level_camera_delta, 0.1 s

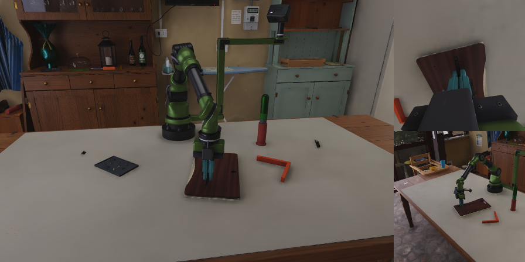R 37 452 763, -1 100 0, -99 -1 16, 7. Camera 507, 0 36 93, 100 0 0

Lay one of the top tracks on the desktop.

R539504504500497499500
